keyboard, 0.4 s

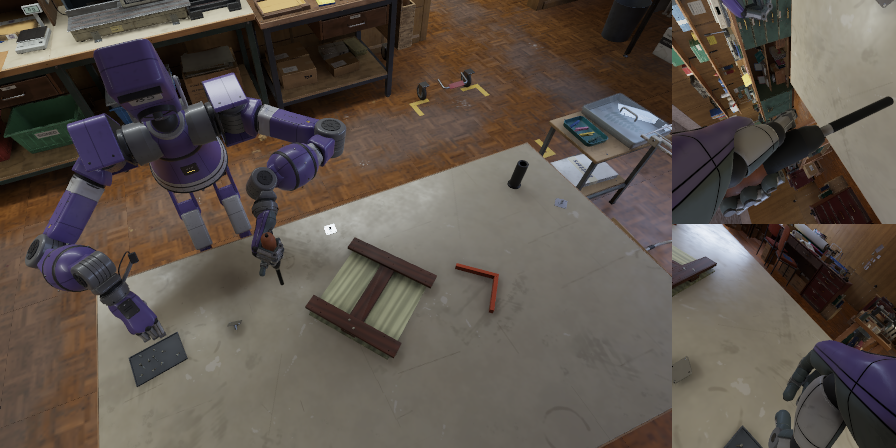R -514 946 405, 0 100 0, 72 0 -70, 5, tips 18 33 107, 18 62 108, 6 43 74, -10 40 66. L -159 807 501, 73 33 -60, 66 -10 75, 0, tips 65 -96 78, 21 -30 74, 5 -26 66, -11 -25 62. Base. Camera 1119, -4 79 61, 100 5 0

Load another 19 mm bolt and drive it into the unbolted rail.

B 2 -1 9.6
